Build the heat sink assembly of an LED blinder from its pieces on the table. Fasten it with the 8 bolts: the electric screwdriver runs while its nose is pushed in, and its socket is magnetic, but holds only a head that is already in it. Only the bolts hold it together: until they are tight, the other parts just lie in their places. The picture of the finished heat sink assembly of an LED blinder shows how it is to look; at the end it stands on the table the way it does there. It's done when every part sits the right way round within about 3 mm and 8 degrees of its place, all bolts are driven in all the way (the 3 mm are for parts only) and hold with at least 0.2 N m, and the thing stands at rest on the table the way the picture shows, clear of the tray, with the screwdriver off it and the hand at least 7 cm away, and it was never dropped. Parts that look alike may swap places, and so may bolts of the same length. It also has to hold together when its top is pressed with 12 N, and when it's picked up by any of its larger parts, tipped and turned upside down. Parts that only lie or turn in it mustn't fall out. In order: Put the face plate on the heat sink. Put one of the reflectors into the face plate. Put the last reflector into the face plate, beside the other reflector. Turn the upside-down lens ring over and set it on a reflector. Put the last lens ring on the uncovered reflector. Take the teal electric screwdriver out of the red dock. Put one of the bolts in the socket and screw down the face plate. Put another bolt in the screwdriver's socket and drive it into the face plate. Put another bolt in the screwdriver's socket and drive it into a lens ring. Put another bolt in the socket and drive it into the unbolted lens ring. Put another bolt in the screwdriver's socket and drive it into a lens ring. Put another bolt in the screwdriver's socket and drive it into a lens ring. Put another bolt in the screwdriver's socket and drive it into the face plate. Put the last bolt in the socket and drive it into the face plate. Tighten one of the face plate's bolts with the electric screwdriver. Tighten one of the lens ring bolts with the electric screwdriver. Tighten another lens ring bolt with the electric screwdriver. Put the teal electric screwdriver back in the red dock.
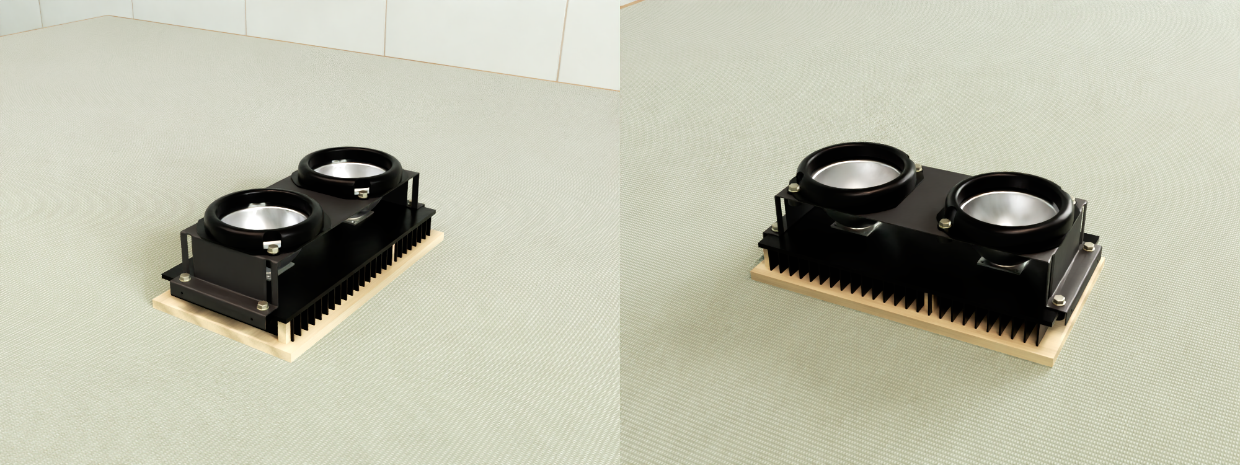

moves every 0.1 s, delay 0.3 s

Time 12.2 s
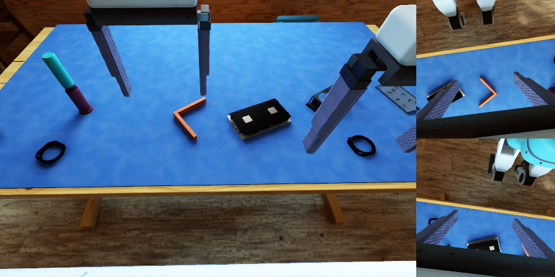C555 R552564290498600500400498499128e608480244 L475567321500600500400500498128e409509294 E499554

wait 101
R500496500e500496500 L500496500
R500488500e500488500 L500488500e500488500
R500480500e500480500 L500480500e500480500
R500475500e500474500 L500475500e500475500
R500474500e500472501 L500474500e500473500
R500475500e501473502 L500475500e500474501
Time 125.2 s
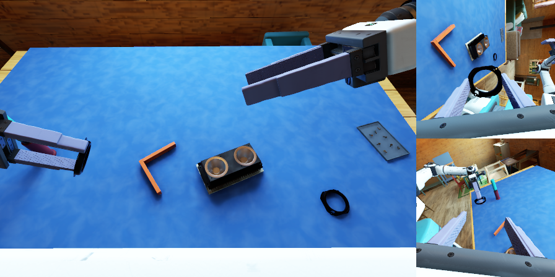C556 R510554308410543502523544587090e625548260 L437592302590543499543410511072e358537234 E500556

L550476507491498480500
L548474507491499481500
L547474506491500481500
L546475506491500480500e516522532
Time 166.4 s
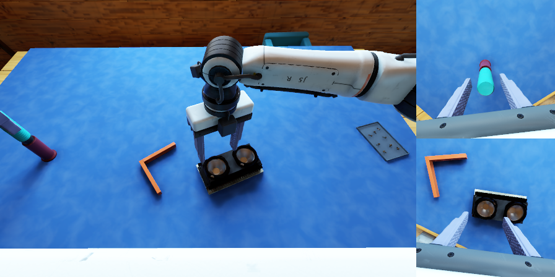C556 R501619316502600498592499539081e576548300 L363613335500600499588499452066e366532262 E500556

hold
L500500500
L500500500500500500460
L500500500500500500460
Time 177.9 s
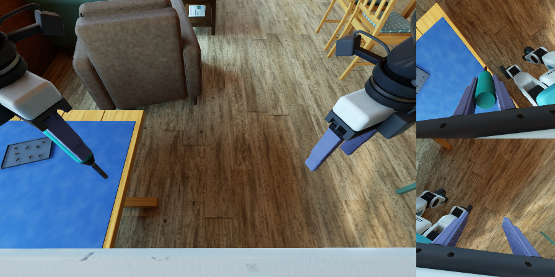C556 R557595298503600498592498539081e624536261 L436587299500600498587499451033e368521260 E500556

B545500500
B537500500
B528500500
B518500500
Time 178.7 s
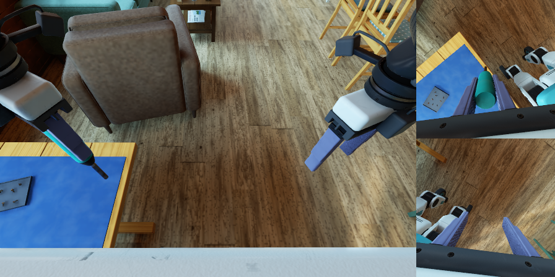C556 R557595298503600498592498539081e624536264 L436587299500600498587499451033e368521263 E500556

R492499506500498500500 L492499495500497500500 B504500521
R492500507500498500500 L492500494500497500500 B505500528
R492501506500497500500 L492499493500497500500 B505500534
R491500505500497500500 L492499493500497500500 B506500540
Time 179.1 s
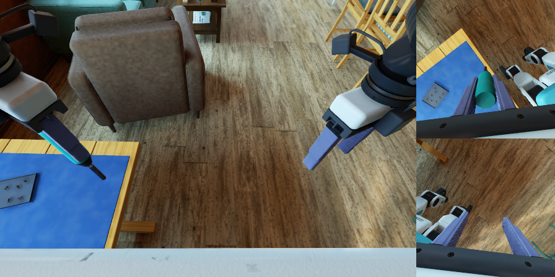C556 R556595299503600498591498541081e623536265 L435586298500600499588499453033e368521263 E500556

R491500505500497500500 L492499494499497500500 B507500546
R492500506500497500500 L492499494499497500500 B508501552
R492500505500497500500 L493499494500498500500 B509501557
R492500504501498500500 L493499493500498500500 B509500562
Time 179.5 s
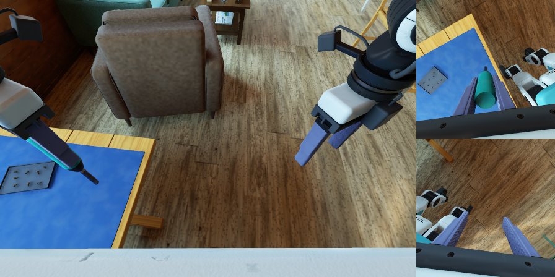C556 R552595302503600498590498544081e621536268 L431586296500600499590500457033e366523259 E500556

R493500504501498500500 L494499494500498500500 B510500566
R494500504500498500500 L495499495500498501500 B510501569
R494500503500498500500 L495499496500498501500 B511501573
R494500503500498500500 L495499496500498500500 B511501576
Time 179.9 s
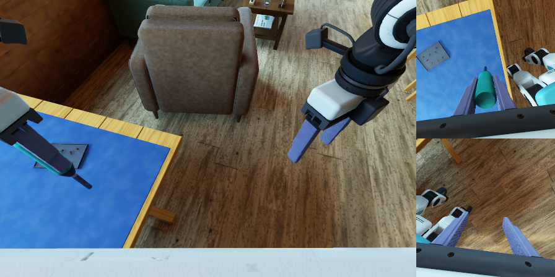C556 R548595304503600499588498548081e619536271 L428586293500600498592499461033e364525256 E500556

R495499502 L496499495 B512501579
R496499502500499500500 L497499496500499500500 B512501581
R497500502 L497499497 B512501582
R498500502501499500500 L498499498500499500500 B512501583
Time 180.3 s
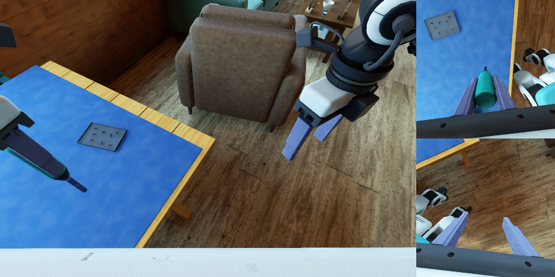C556 R546595305503600498586498550081e617536273 L426586291500600498593500463033e363526253 E500556

R498500501 B512501583
L500499499 B512501583
B513501583
L500499500 B513500582
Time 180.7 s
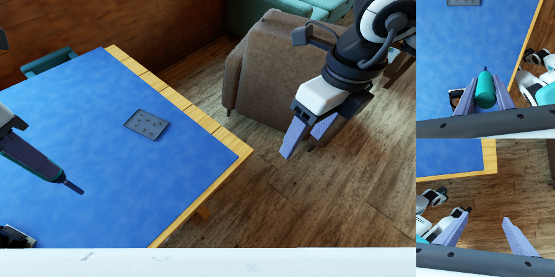C556 R545595306503600499586498552081e614536279 L425586290500600499594499465033e361527248 E500556

R501500499 L501499501 B512500580
R503500498 L502499502 B511501577
R503500497500501500500 L502499502500501500500 B511501574
R503500498 L502499503 B510501571
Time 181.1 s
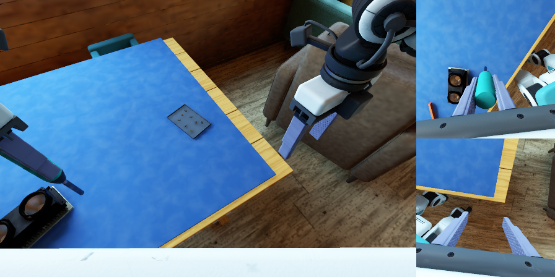C556 R545595306503600499586498551081e615536274 L425586290500600499594499465033e362527251 E500556

R504500498500501500500 L503499503500501500500 B510501567
R505499497500502501500 L504499503500502500500 B509501563
R506500496 L505499504500502500500 B509500559
R507500496500502500500 L506498505500502500500 B508500554
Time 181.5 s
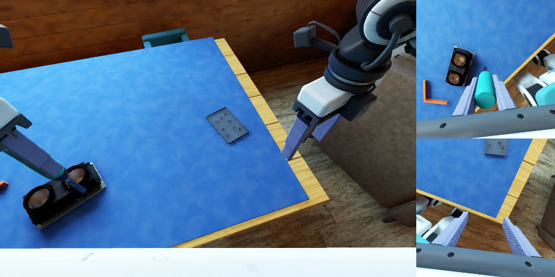C556 R546595305503600498586498550081e615536277 L426586291500600499593499463033e362526250 E500556

R507500496 L506498505500502500500 B507500548
R507500496500502500500 L506499506500502500500 B506500542
R508500495500503500500 L507499506500503500500 B506500536
R508500495500503500500 L508499506500503500500 B505500530
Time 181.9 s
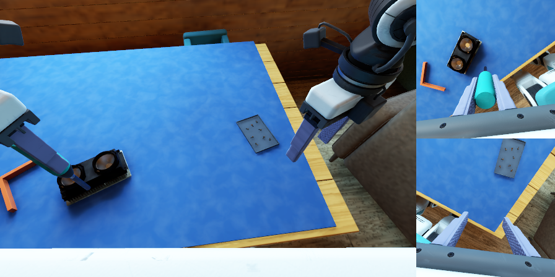C556 R548595304503600498588499548081e618536272 L428586293500600498592499461033e363525254 E500556

R508500495500503500500 L508499506500502500500 B504500524
R509500494500503500500 L507499506500502500500e505493509 B502500518
R509500493500503500500 L508499506500503500500 B501501511
R509500493500503500500 L509498507501503500500
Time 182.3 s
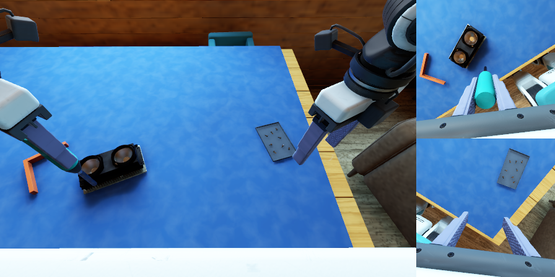C556 R552595302502600498590499544081e620536271 L432586296500600498590499457033e365524257 E500556

R508500494500503500500 L508499506501503500500
R507500495 L507499505500502500500
R505500497500501500500 L505499503500501500500
L502499501500501500500
